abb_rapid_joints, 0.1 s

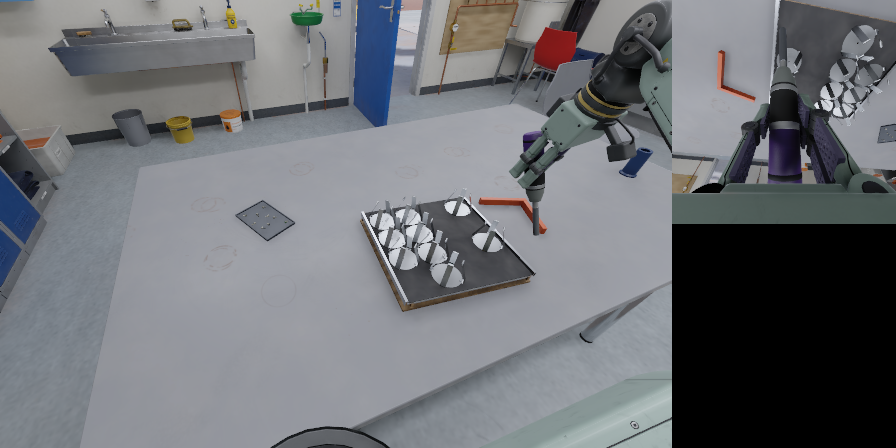R joints 83 107 -73 72 -73 92 154, 707 -400 244, 33 4 -94, -33 94 -7, 32. Torso joints 568. Base. Camera 240 -4 545, 74 -3 -67, -4 -100 0
MoveAbsJ [83.4,107.1,-73.4,71.6,-73.3,91.8,153.7], vmax, fine, tool0;
g_MoveTo 32.2;
Set_torso [568.3];
Set_base [0.0,0.0,0.0];

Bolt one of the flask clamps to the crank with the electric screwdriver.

MoveAbsJ [76.2,109.9,-76.7,70.9,-74.2,94.8,154.5], vmax, fine, tool0;
g_MoveTo 20.1;
Set_base [0.0,-0.1,0.0];
